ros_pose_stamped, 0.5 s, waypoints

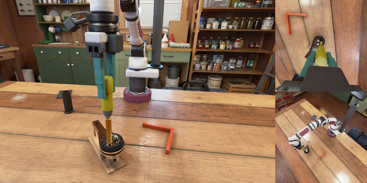R 510 -19 249, 1 -1 -100, 96 -26 1, 34. Camera 861 99 395, -92 -10 -38, -12 99 1
pose: {position: {x: 0.5096, y: -0.0194, z: 0.2488}, orientation: {x: 0.795, y: 0.607, z: 0.000, w: 0.006}}
gripper: {position: 0.0343}

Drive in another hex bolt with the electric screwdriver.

pose: {position: {x: 0.5053, y: -0.0146, z: 0.2647}, orientation: {x: 0.795, y: 0.606, z: 0.000, w: 0.007}}
gripper: {position: 0.0244}
